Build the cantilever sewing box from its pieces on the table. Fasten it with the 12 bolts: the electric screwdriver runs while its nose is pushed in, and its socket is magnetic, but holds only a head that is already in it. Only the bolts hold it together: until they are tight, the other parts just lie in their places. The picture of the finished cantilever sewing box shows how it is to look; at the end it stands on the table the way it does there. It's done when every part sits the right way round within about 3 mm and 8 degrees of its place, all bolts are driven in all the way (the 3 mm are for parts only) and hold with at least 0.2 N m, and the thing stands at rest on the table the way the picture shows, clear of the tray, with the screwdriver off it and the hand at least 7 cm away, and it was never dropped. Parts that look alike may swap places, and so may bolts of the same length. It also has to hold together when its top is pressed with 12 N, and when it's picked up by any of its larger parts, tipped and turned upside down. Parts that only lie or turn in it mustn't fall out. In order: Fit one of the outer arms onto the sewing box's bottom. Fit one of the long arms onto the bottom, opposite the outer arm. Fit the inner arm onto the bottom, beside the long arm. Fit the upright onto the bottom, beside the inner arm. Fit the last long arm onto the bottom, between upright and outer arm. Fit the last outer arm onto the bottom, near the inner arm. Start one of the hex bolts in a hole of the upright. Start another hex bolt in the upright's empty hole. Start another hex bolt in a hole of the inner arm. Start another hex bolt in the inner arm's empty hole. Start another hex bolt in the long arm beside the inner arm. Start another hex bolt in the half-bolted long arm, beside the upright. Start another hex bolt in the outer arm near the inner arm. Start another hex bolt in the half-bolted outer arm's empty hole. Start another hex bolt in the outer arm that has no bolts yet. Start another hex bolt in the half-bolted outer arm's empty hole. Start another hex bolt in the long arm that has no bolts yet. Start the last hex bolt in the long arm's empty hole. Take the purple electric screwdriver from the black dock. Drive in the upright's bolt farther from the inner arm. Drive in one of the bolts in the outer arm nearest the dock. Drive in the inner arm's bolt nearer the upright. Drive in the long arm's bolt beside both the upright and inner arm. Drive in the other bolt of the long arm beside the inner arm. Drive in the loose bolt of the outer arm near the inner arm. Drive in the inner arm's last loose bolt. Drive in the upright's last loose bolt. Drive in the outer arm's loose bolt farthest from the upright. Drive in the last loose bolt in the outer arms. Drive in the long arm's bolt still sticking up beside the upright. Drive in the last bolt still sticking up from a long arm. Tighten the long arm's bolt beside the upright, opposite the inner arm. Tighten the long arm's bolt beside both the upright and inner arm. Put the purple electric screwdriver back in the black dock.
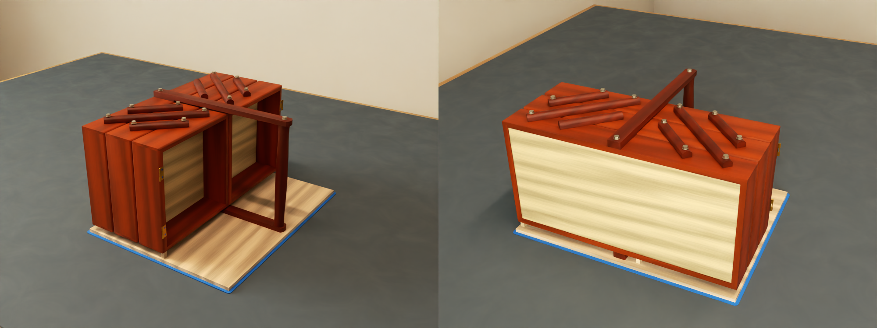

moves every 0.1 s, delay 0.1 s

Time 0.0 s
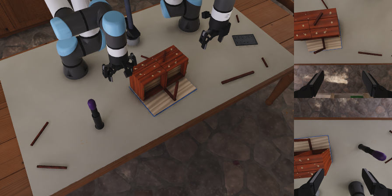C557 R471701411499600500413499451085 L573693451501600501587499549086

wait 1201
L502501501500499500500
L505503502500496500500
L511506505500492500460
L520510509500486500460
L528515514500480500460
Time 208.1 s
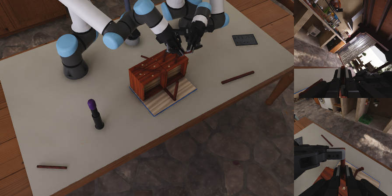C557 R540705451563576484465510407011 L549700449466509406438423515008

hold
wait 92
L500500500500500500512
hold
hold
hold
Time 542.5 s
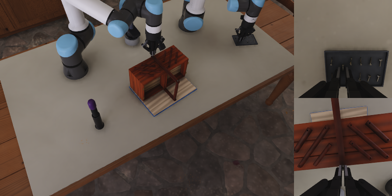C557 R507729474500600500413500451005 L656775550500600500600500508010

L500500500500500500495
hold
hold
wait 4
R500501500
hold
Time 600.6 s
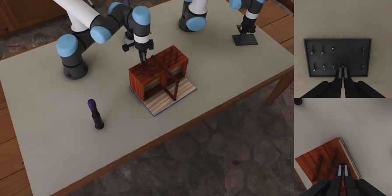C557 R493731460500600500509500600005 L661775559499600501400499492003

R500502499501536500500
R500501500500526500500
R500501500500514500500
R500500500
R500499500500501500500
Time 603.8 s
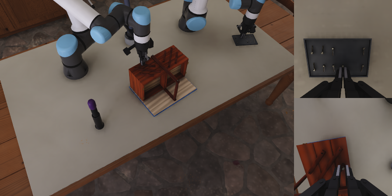C557 R493731460500600500442500581011 L661775559499600501400499492003

R500500501499454500500
R500500501499454500500
R500500500500455500500
R500500500500458500500
R500500500500464500503
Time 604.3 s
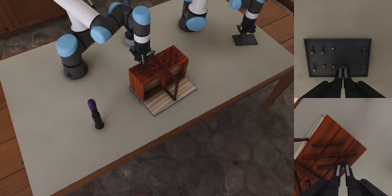C557 R493732460500600500401500511011 L661775559499600501400499492003

R500499500500477500500
R500500500500490500489
R500500500
hold
hold
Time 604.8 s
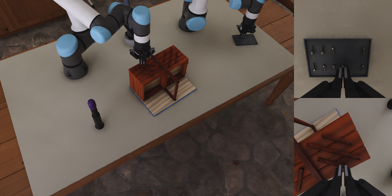C557 R493731460500600500401500489005 L661775559499600501400499492003

hold
hold
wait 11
R500501500500503500500
R500501500500512500500
R500502500500522500500
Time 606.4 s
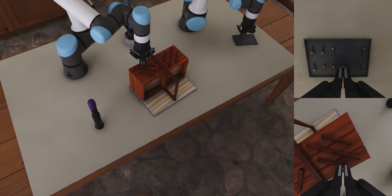C557 R493731460500600500400500497005 L661775559499600501400499492003

R500502500500534500500
R500502500501543500500
R500502499501546500500
R500502499500547500500
R500502499500547500500
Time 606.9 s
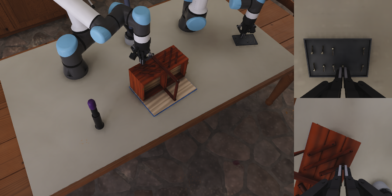C557 R493731460500600500426500567005 L661775559499600501400499492003

R500502499500546500500
R500502499500546500500
R500502499500547500500
R500502499500547500500
R499502499500544500500
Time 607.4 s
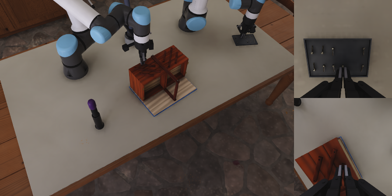C557 R493731460500600500511500599005 L661775559499600501400499492003

R499502500500535500500
R499501500500524500500
R500501500500513500500
R500500500
R500499500
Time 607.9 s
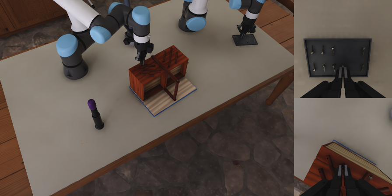C557 R493731460500600500541500591005 L661775559499600501400499492003

R500498500
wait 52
R500498500500500500514
R500498500500500500507
hold
hold
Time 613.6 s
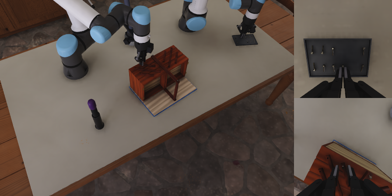C557 R493731460500600500541500591013 L661775559499600501400499492003

R499500500 L500499500
R500498500 L500497500
R501495500 L500493500
R502491500500498500500 L499487499499500500500
R506487501500494500500 L496482496498501501500
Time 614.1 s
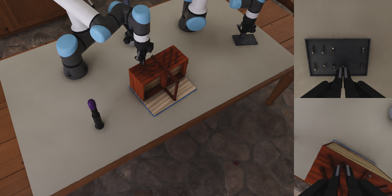C557 R494729460500600500540500592013 L661773559499600501400499492003

R513485503500488500500 L491479491496503502500
R522485506500480501500 L484477485493505504500
R532486509500470500500 L477478479490507506500
R540488511500463500500 L471480473487509507500
R546490512500458500500 L467482469485511508500
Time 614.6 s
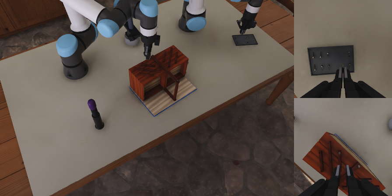C557 R508721464500600500496500600013 L651761550492599486400492503003

R549491513500455500500 L465483467483511509500
R550492513500455499500 L464483466483511510500
R550492513500455499500 L463482466483512510500
R549492512500455499500 L463482466483512510500
R550491512501454499500 L463482466483511510500
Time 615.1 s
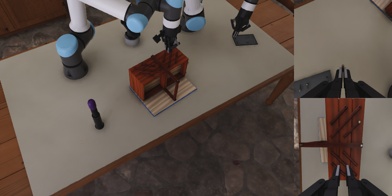C557 R535716470499600499422500563013 L631751531471588462406481528003

R549491513501455500500 L463482467483511510500
R549491513500455500500 L462481467482512510500
R548492513500455499500 L463481468482512510500
R545494511500458499500 L464482468483511510500
R540497510500463499500 L464482467483511510500
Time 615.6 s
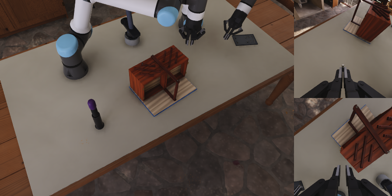C557 R558712477499600499400499491013 L613742516451570448416479550003

R532500508501470499500 L464481467482512510500
R523503506501479499500 L463481468482512510500
R514505503500488499500 L464481469483511510500
R506505501500494499500 L464481469483511510500
R501504500 L465482469483511510500
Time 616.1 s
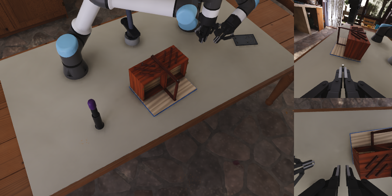C557 R571713480500600500413500451013 L593732498430544444433484572003

R500501500 L466483469483511510500
R500500500500501500500 L469484471484510509500
L473487476487508508500
L480491482490506506500
L487494488493504504500
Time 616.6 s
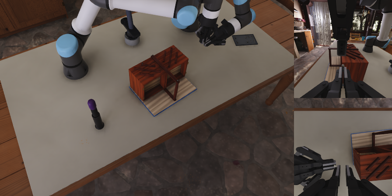C557 R572713480500600500413500451013 L576723483415517451449498586003

L493497493496502503500
L497499497
hold
hold
L500500500
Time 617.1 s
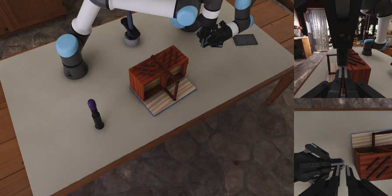C557 R572713480500600500413500451013 L574722481414513452451499587003

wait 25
R500501500
R499502500
R499504500
R499505500
R499505500
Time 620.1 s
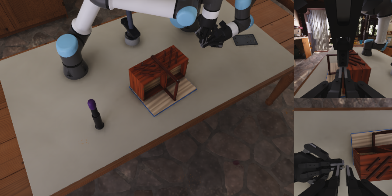C557 R571714480500600500413500451013 L574722481414513451451499587003

R500503500
R500502500
R500502500
R500501500
R500501500
